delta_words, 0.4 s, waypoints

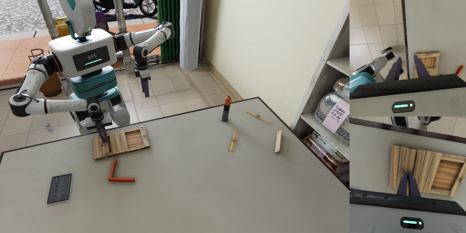R -415 938 868, -1 100 0, 95 1 30, 7. L -184 769 1087, 1 100 0, 37 0 -93, 43. Base. Camera 1761, -1 66 75, 100 2 0

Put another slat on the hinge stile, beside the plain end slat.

R right 5 down 9 away 5 tipright 1 close 7 L right 0 B500500500
